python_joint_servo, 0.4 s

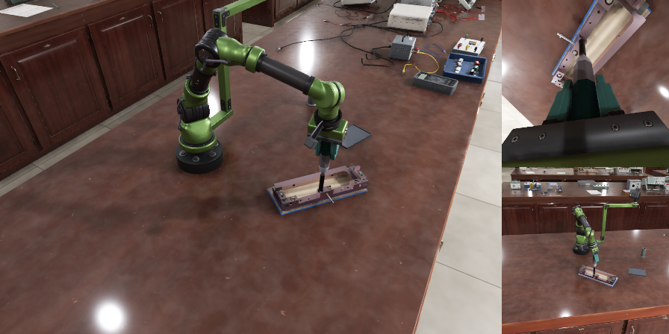R joints 29 31 37 83 -28 85 -116, 458 30 949, -3 27 -96, -99 -11 0, 34. Camera 727 -774 1572, -42 65 -63, 85 53 -2
arm.servo_j([0.511, 0.544, 0.654, 1.454, -0.483, 1.484, -2.021])
arm.gripper.move(0.034)

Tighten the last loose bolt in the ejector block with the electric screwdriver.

arm.servo_j([0.509, 0.550, 0.652, 1.469, -0.478, 1.457, -2.010])
arm.gripper.move(0.000)
